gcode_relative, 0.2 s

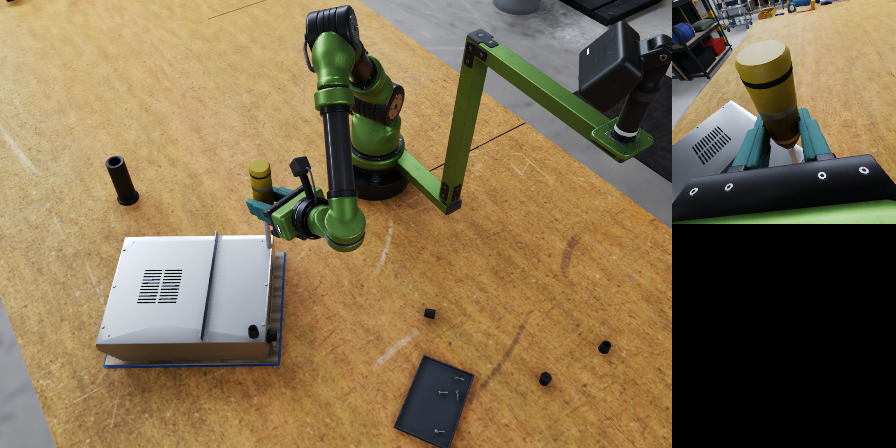R 331 110 206, 19 -90 -40, -98 -20 -1, 36. Camera 634 804 997, -36 -55 -75, -83 56 -1

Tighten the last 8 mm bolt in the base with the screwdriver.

G91 G1 X0.1 Y-0.2 Z1.7 A0.0 B0.0 C0.0 S0.4
